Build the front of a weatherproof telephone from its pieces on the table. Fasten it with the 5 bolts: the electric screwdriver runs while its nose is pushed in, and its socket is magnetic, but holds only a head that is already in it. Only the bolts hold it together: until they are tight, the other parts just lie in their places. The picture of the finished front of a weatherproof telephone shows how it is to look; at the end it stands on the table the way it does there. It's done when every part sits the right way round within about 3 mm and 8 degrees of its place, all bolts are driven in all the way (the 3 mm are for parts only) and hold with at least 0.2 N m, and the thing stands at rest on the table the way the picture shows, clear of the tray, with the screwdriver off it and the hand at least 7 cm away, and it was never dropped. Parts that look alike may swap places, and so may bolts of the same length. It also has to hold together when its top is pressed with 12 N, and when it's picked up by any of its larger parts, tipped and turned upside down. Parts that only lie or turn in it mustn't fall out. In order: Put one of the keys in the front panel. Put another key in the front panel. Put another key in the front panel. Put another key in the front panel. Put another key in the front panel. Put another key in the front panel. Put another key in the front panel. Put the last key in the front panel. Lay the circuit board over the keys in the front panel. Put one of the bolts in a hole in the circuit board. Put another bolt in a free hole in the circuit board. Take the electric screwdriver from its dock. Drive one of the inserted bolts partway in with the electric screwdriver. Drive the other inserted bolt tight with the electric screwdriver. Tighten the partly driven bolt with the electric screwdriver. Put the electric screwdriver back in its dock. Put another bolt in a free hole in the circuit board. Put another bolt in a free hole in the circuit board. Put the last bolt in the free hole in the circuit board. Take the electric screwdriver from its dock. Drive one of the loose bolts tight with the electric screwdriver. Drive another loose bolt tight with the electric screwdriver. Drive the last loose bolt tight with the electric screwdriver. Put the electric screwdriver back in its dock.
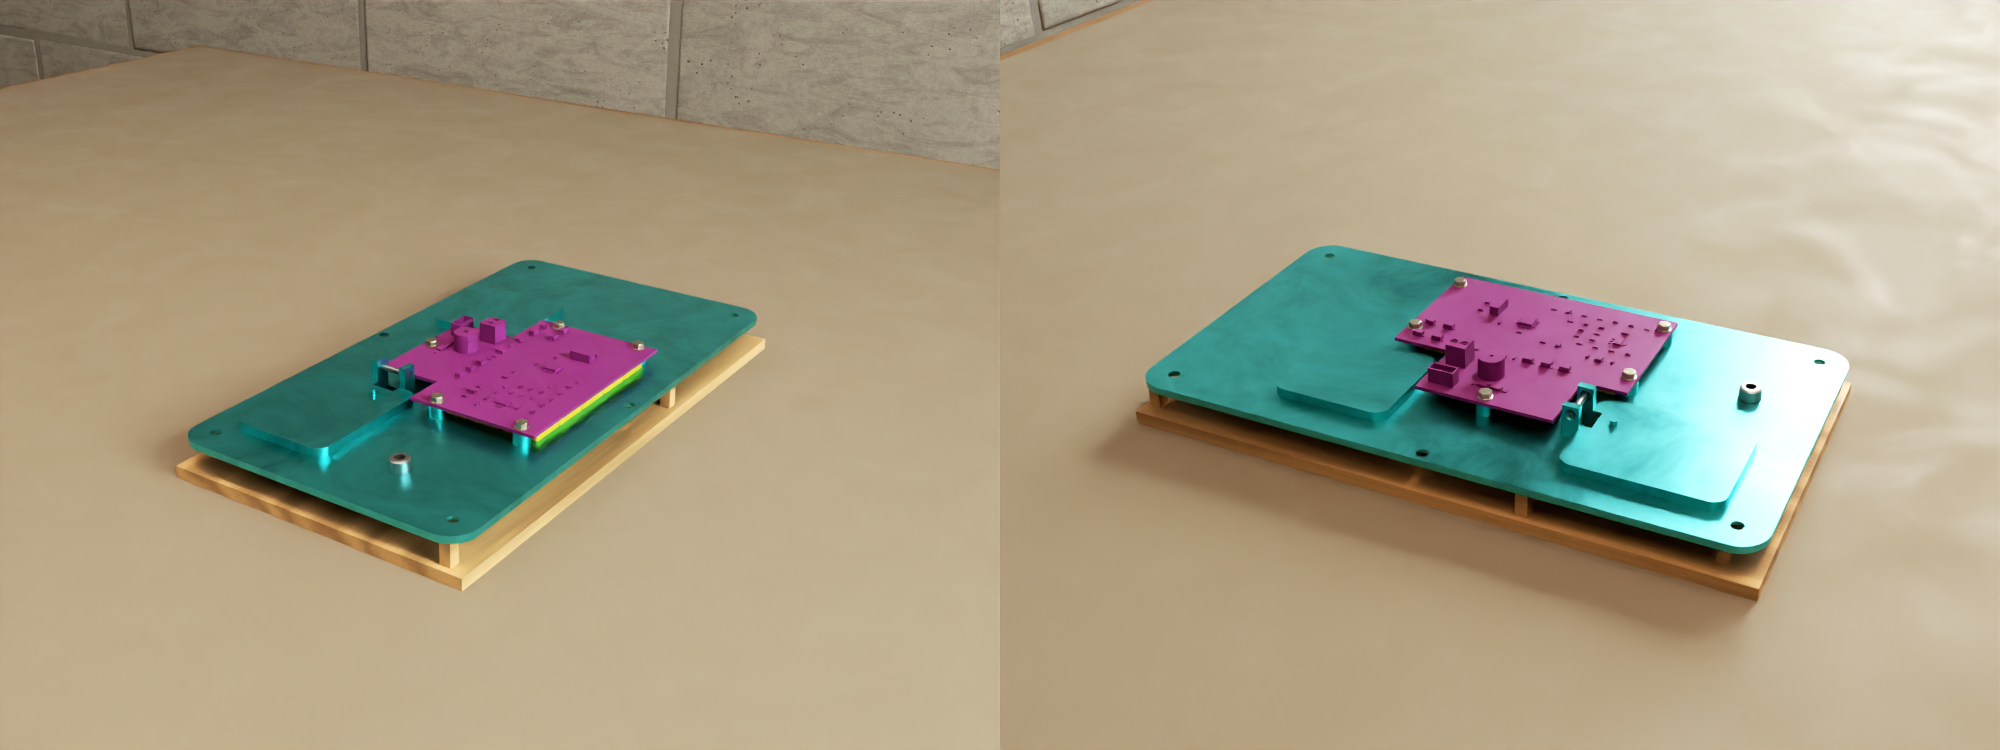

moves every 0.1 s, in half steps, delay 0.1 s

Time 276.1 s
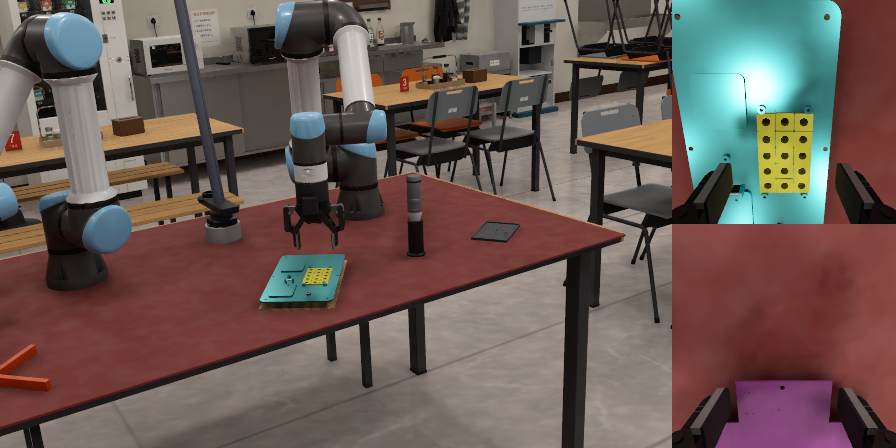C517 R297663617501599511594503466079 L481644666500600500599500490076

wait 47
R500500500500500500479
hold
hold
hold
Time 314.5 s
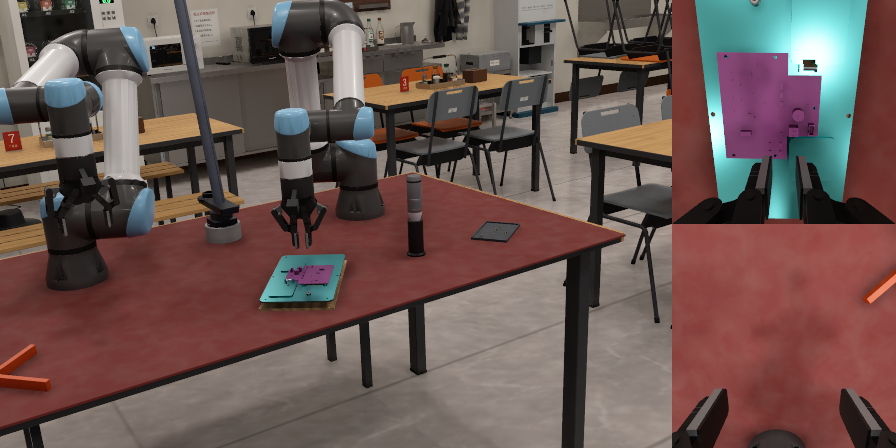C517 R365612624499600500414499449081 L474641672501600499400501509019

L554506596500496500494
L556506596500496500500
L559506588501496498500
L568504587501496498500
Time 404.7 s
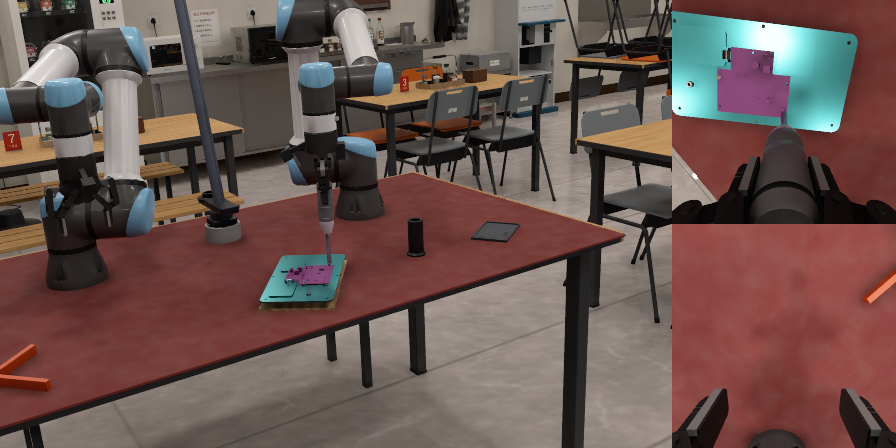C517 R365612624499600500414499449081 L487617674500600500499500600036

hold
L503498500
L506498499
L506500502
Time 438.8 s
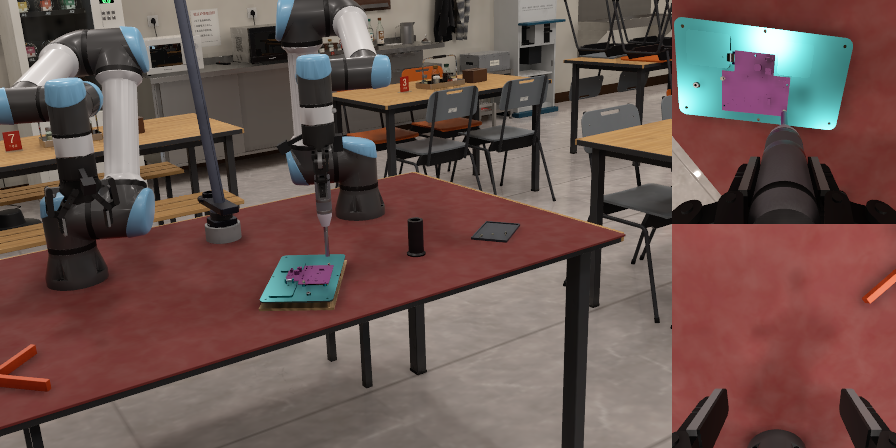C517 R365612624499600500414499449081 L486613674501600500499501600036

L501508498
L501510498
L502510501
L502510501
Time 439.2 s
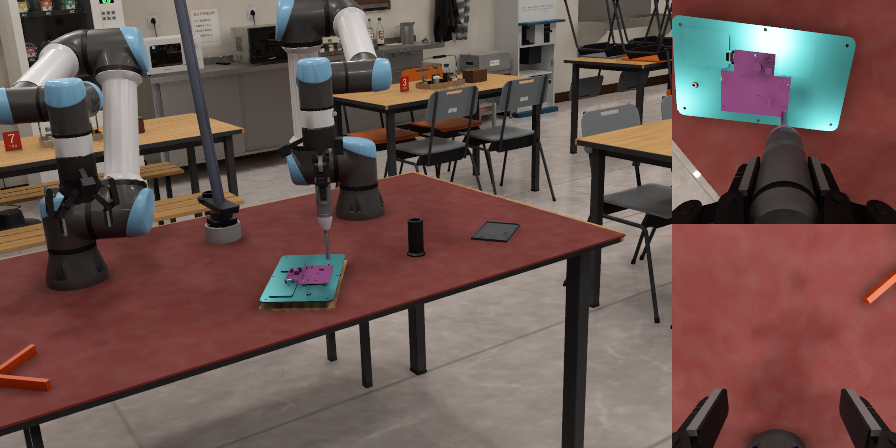C517 R365612624499600500414499449081 L487615674501600500499500600036

L501508498
L501506498
L500504500
L500502500
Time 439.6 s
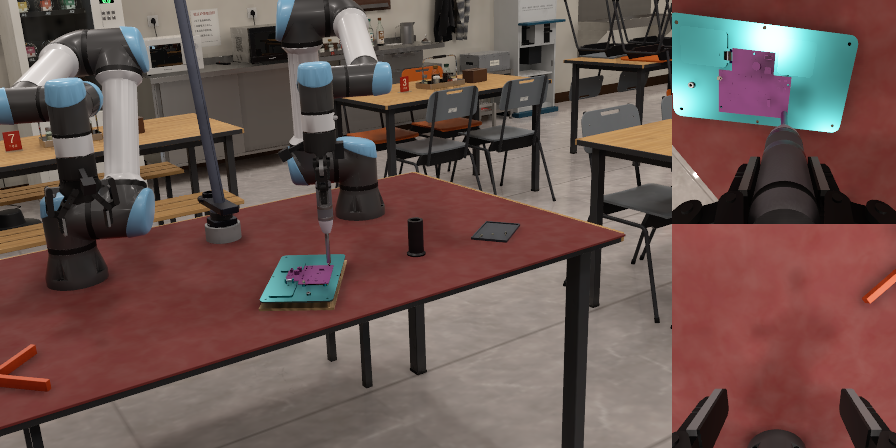C517 R365612624499600500414499449081 L487617674501600500499500600036

L500502500
L500502500
L500498500
hold
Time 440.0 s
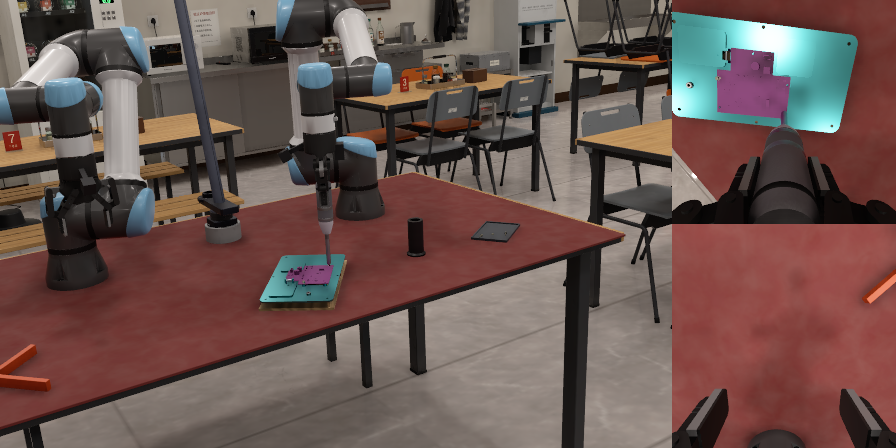C517 R365612624499600500414499449081 L487618674501600500499500600036

hold
hold
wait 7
L502498501
hold
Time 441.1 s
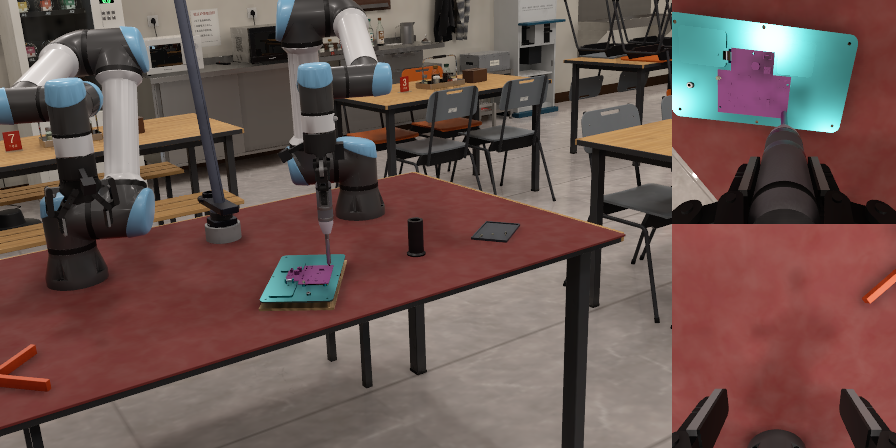C517 R365612624499600500414499449081 L487617674501600500499500600036

L502500501
L503500502
L504500501
hold
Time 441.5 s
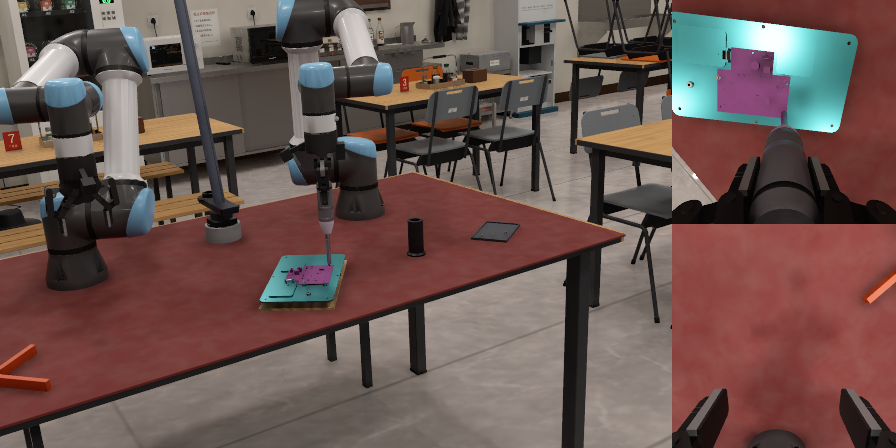C517 R365612624499600500414499449081 L488617674500600499499501600036

L503500500
L503502502
L502502501
hold
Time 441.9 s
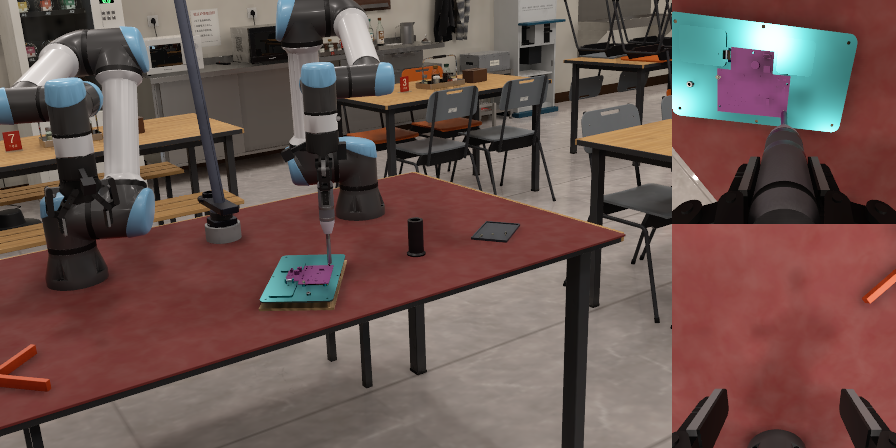C517 R365612624499600500414499449081 L488617674499600499499501600036

hold
L500502500
hold
hold
L500502500
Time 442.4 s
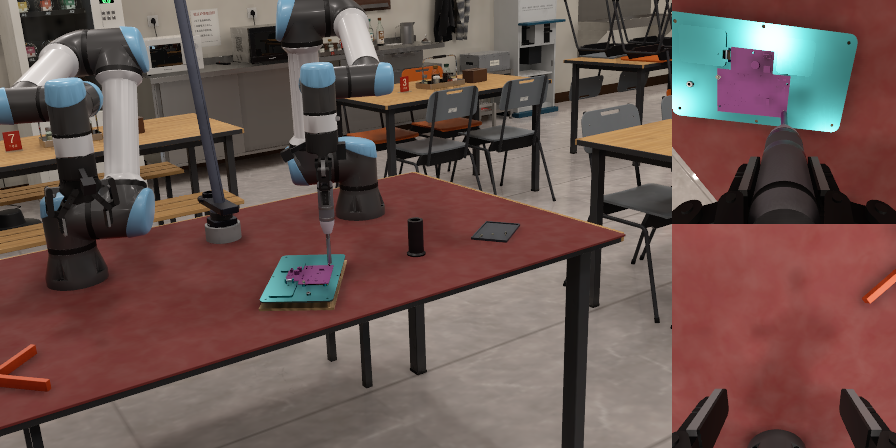C517 R365612624499600500414499449081 L488617674500600500499500600036

hold
hold
hold
hold
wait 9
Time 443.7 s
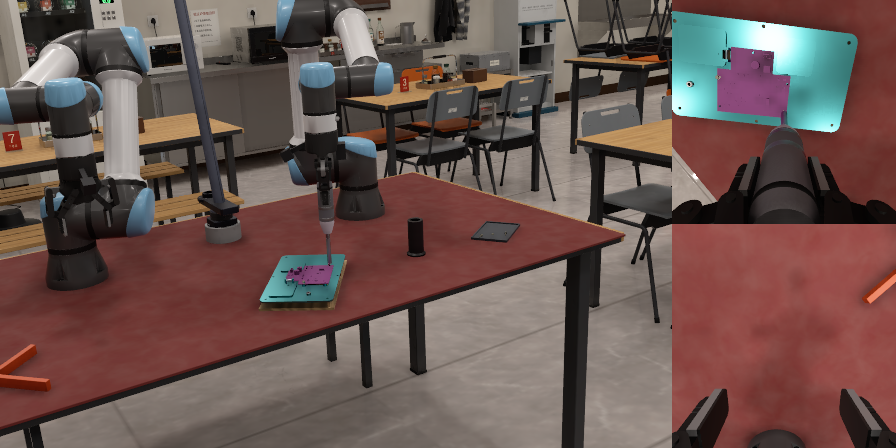C517 R365612624499600500414499449081 L488617674500600500499500600036

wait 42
L500498500
L498492499
L492490497
L486492495
L488498493
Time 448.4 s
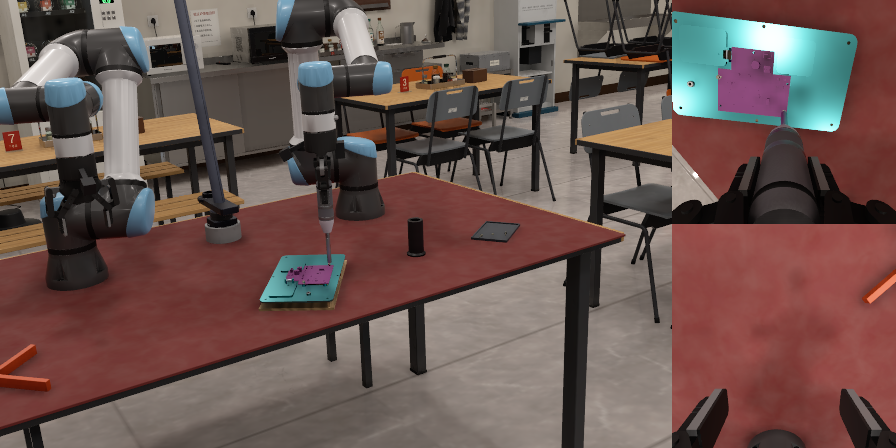C517 R365612624499600500414499449081 L487617674501600500499500600036

L491504496
L496506499
L498506499
L502504501
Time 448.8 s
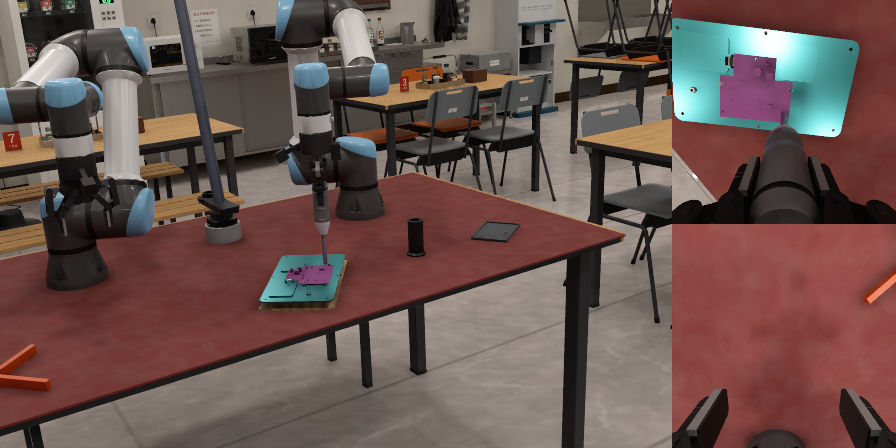C517 R365612624499600500414499449081 L485618673501600500499500600036

L503500502
hold
L504498501
L504498501
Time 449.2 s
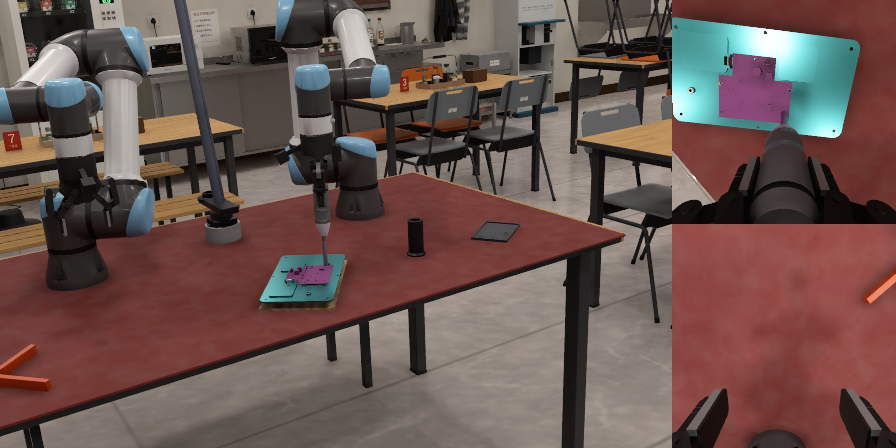C517 R365612624499600500414499449081 L485618673500600499499501600036

L504498501
L504498501
hold
L498494499
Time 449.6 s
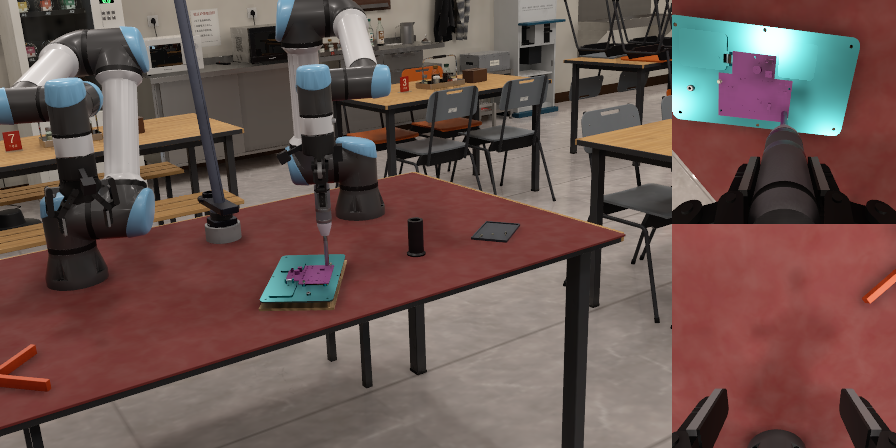C517 R365612624499600500414499449081 L486618673501600499499501600036

L498490499
L498486499
L500484500
hold
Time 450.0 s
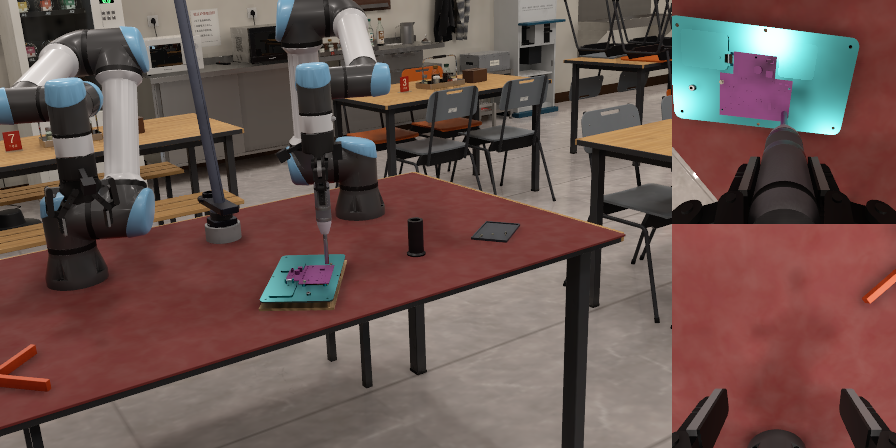C517 R365612624499600500414499449081 L486617673501600499499501600036

L500496500
hold
hold
hold
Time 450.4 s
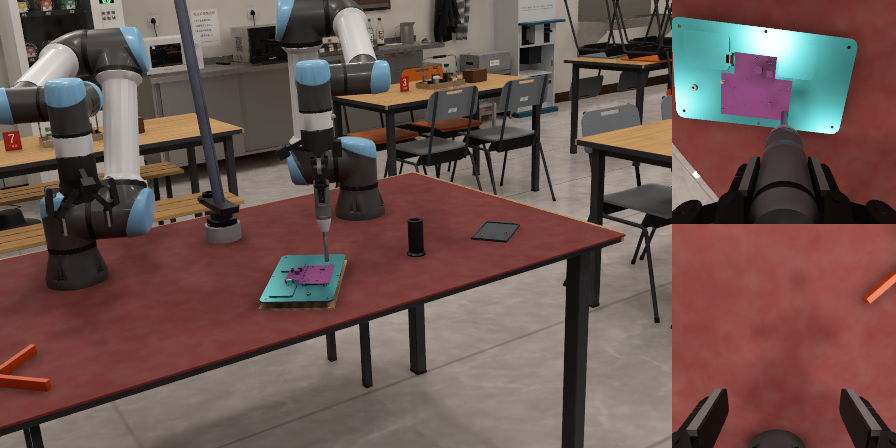C517 R365612624499600500414499449081 L486616673501600500499500600036

hold
hold
hold
hold
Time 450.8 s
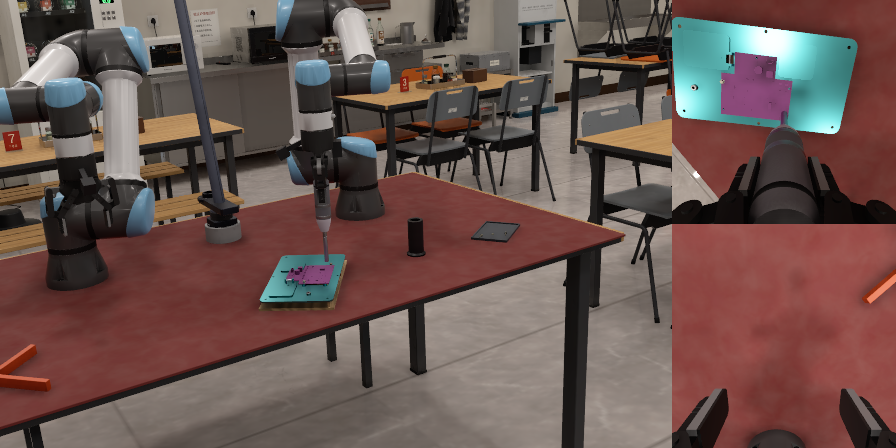C517 R365612624499600500414499449081 L486616673501600500499500600036

hold
hold
hold
hold
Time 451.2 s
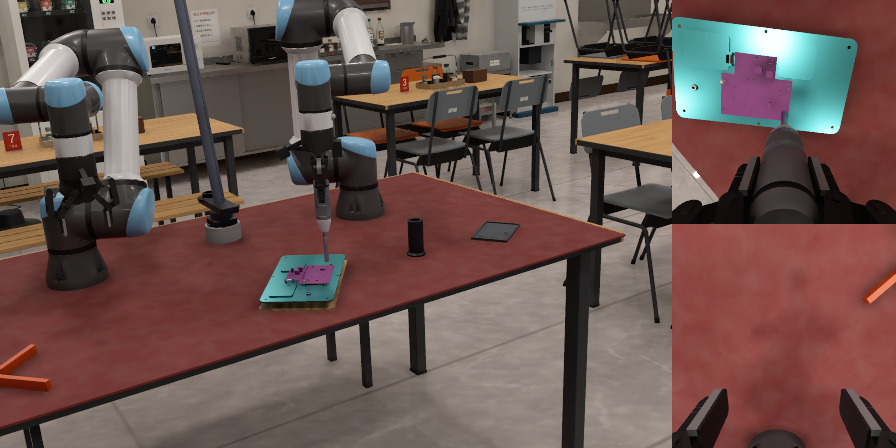C517 R365612624499600500414499449081 L486616673501600500499500600036

hold
hold
hold
hold
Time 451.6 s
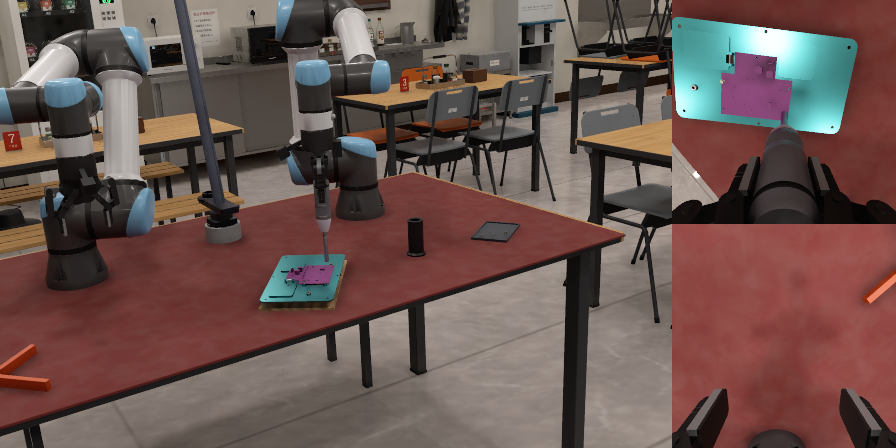C517 R365612624499600500414499449081 L486616673501600500499500600036

hold
hold
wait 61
L508498496504500505500
L519500491507500510500
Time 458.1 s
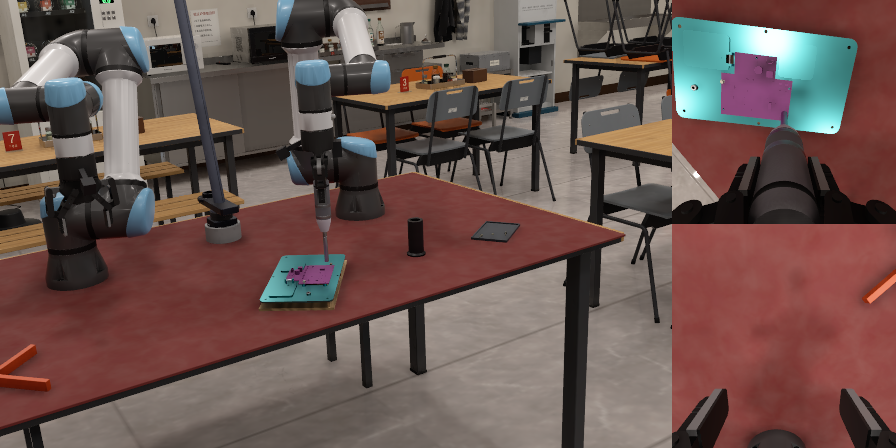C517 R365612624499600500414499449081 L486616673500600500499500600036

L524502491508500513500
L524502491508500513500
L524502491508500513500
L524502491508500513500
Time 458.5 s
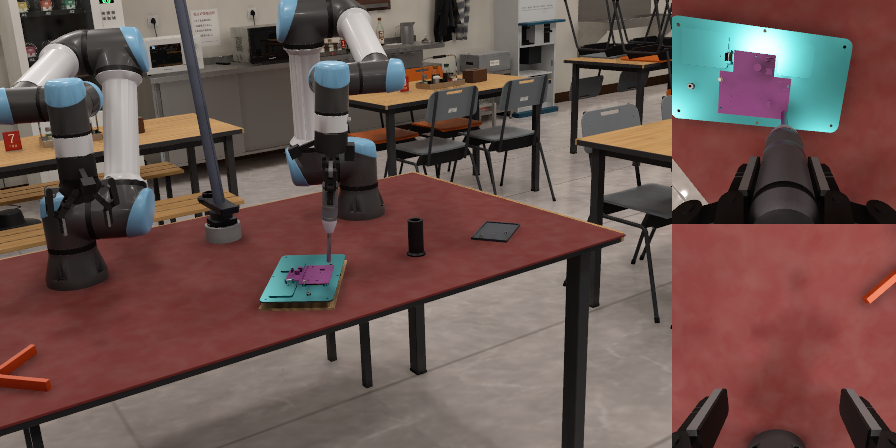C517 R365612624499600500414499449081 L491617671491599506499494600036

L524500491507500515500
L524502491508500513500
L521502491506500512500
L515502493506500509500
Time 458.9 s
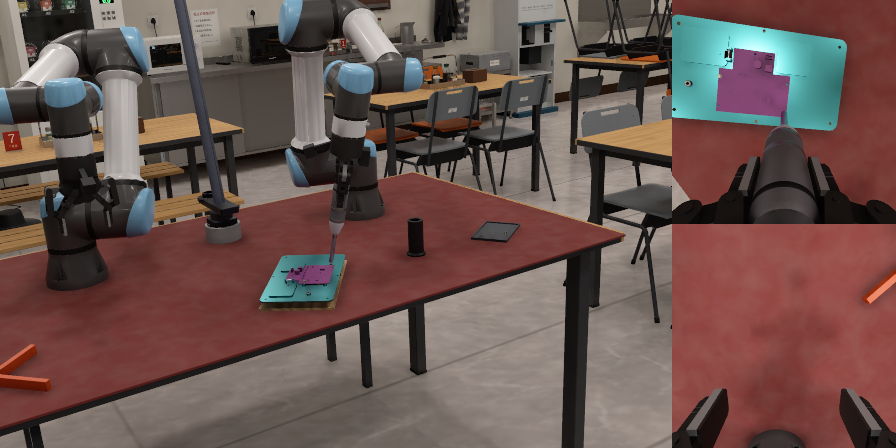C517 R365612624499600500414499449081 L496617669481597511500489599036

L510500497
L503498500
hold
hold
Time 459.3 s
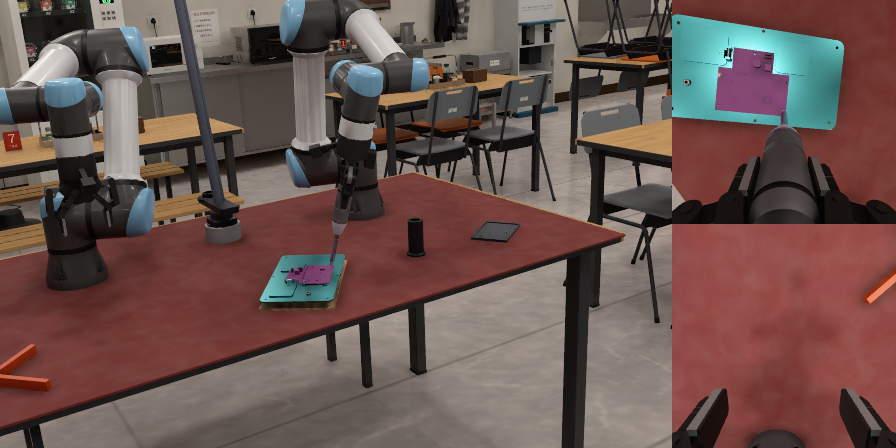C517 R365612624499600500414499449081 L498618668478597513501487599036

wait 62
L498500499
L498502499
hold
L500500500
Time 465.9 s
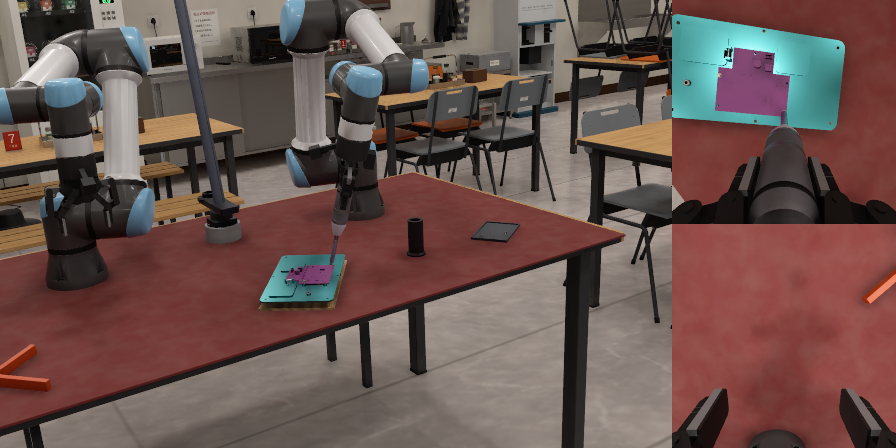C517 R365612624499600500414499449081 L498618668478597513501487599036

hold
L500500500
L499500502
L499500502
L500502500
